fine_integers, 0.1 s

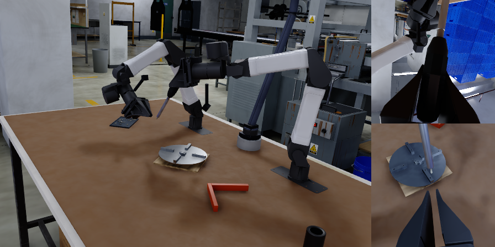R 387 -183 143, -5 83 -55, 96 20 21, 10. L 349 -79 278, 46 -87 -17, 89 46 1, 29. Camera 1032 923 531, -57 -76 -31, -81 58 6
38707,-18302,14261,-13750,-18964,-9722,1041,34862,-7923,27828,9475,15426,-7790,2862

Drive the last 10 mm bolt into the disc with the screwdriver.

39070,-20329,13380,-14062,-19586,-9440,1041,35596,-7940,27415,9471,16753,-7313,1862
